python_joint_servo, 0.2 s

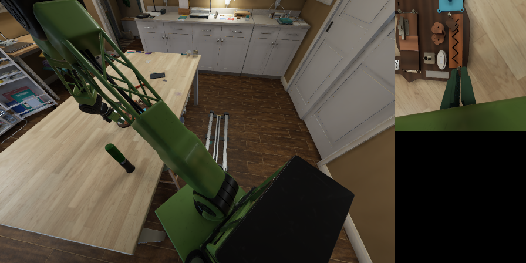R joints -16 41 113 -42 32 124, 794 129 43, 12 -33 -94, -94 -33 -1, 6. Torso joints 555. Base. Camera -2 145 710, 48 -41 -78, -65 -76 0
arm.servo_j([-0.287, 0.722, 1.964, -0.727, 0.556, 2.169])
arm.gripper.move(0.006)
torso.move(0.555)
base.move(0.000, 0.000, 0.000)

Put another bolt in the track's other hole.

arm.servo_j([-0.288, 0.738, 1.969, -0.751, 0.538, 2.199])
arm.gripper.move(0.000)
